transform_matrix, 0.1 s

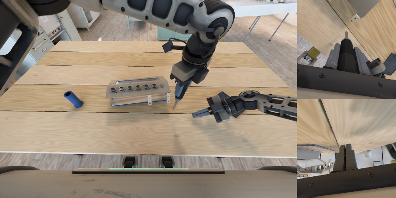R 329 -228 36, -3 80 -59, -97 -16 -18, 2. L 350 -120 201, 0 0 -100, 60 -80 0, 28. Base. Head 0 55. Camera 112 0 486, 57 0 -82, 0 -100 0
right matrix: 0.240 -0.970 -0.027 0.329 -0.572 -0.164 0.804 -0.228 -0.784 -0.178 -0.595 0.036; gripper: 0.002
left matrix: 0.798 0.603 0.000 0.350 0.603 -0.798 0.002 -0.120 0.001 -0.001 -1.000 0.201; gripper: 0.028
base: 0.000 0.000 0.000
head: 0.000 0.961

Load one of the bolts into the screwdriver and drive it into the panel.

right matrix: 0.097 -0.994 -0.058 0.312 -0.472 -0.097 0.876 -0.193 -0.876 -0.058 -0.479 0.035; gripper: 0.000
left matrix: 0.798 0.603 0.000 0.350 0.603 -0.798 0.001 -0.120 0.001 -0.001 -1.000 0.202; gripper: 0.000
